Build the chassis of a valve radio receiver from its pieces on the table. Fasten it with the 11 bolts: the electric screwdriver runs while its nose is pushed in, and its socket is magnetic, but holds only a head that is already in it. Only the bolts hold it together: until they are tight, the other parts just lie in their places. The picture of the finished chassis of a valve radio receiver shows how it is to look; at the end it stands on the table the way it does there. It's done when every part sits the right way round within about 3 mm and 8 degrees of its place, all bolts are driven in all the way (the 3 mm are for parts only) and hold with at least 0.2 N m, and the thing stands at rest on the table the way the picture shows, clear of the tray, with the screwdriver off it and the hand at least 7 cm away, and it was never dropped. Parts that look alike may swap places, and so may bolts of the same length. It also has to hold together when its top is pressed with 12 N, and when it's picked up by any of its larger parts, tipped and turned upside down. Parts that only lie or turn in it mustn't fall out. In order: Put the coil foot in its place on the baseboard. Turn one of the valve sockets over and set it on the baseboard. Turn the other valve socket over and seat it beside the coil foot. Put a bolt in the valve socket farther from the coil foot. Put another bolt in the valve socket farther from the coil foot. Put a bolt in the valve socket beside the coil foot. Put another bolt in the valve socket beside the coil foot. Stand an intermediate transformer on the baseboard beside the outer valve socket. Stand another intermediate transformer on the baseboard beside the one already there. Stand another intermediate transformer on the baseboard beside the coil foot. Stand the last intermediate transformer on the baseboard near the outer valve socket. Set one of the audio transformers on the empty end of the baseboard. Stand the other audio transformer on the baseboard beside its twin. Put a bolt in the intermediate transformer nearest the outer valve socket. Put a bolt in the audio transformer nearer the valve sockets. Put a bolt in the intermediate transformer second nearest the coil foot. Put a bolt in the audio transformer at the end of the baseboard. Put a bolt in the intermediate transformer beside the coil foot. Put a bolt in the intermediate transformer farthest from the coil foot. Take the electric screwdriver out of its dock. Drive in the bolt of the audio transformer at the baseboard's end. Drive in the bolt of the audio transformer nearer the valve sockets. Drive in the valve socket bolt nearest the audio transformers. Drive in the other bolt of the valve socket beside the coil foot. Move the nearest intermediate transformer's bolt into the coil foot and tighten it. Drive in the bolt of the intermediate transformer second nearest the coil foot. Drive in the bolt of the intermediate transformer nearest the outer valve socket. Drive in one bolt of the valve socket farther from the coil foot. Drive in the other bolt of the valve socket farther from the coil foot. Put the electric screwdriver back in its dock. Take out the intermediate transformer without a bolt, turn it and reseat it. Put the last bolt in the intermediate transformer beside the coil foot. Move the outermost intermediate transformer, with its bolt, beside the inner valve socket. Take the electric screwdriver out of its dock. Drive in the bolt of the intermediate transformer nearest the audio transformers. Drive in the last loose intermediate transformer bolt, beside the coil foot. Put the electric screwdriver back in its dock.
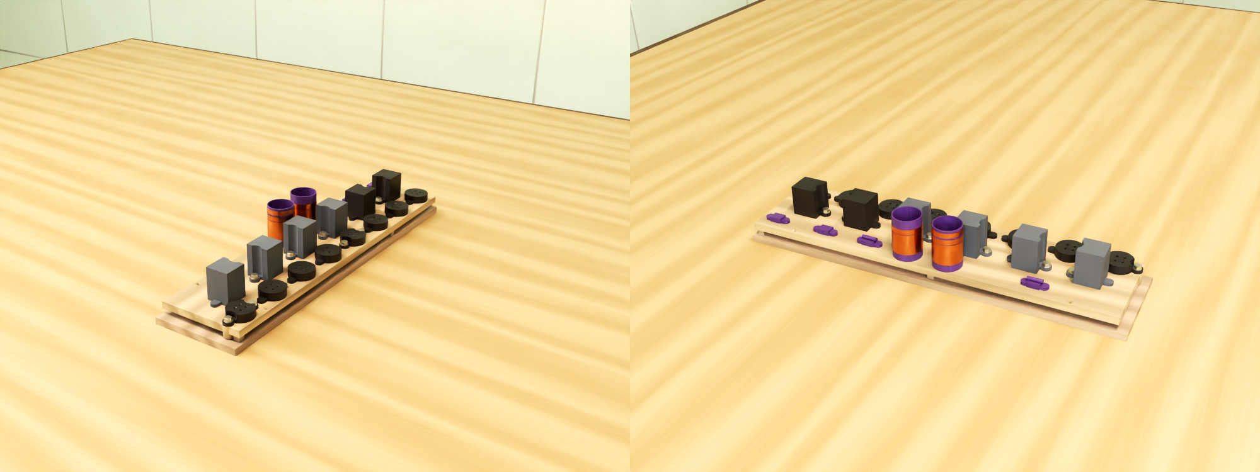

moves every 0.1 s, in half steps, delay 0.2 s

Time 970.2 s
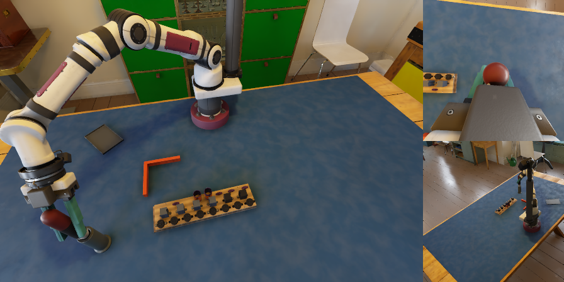C550 R420618283510585448402500483030

R500508500
R500506500
hold
hold
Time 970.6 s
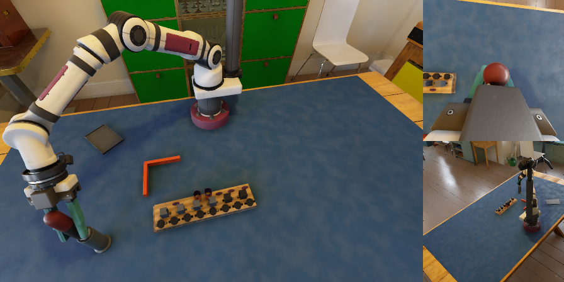C550 R420620283509585449402500482030

hold
hold
R500502497500500500526
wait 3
R500500503498500501524
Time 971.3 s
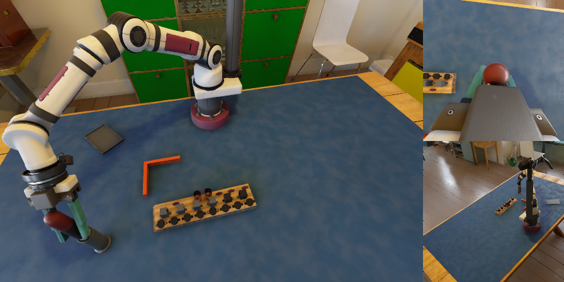C550 R420620283510585449402501482050

R495492519
R490484542
R489484553
R494486549
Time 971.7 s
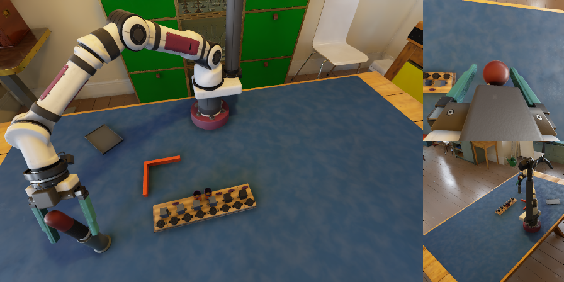C550 R419619285509585448402500483080

R495490532502500499500
R500496513
hold
hold
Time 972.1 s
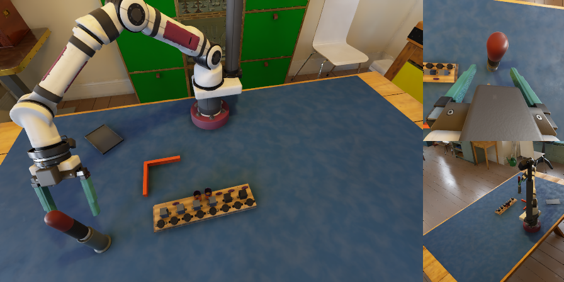C550 R418616294509585448402500483080

hold
hold
hold
hold
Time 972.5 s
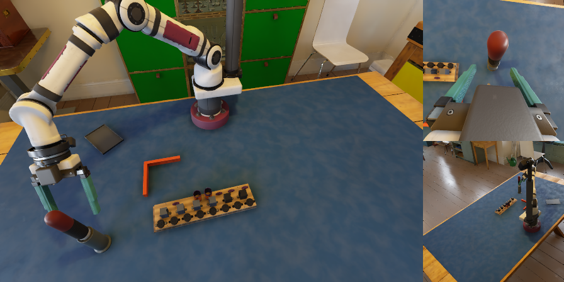C550 R418616294509585448402500483080

hold
hold
hold
hold
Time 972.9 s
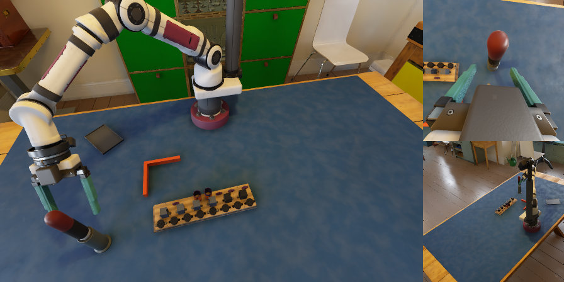C550 R418616294509585448402500483080

hold
hold
hold
hold
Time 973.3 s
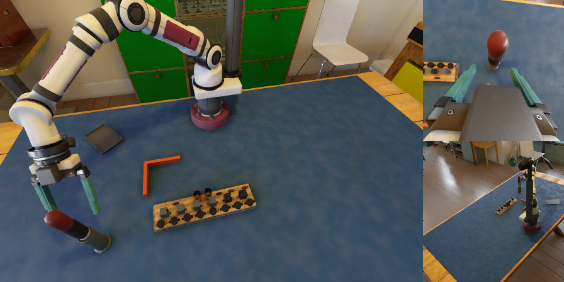C550 R418616294509585448402500483080

done
